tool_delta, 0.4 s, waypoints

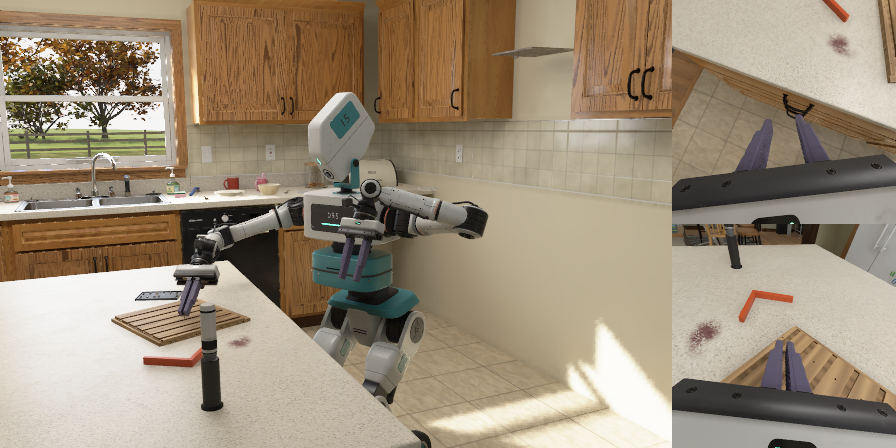R -450 527 1685, -10 55 -83, -99 2 14, 6. L 34 423 1663, -26 91 -33, -79 0 61, 40. Base. Camera 594, 0 16 99, 100 1 0

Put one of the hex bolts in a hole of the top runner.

R497498516502501496494 L500500500 B500500500
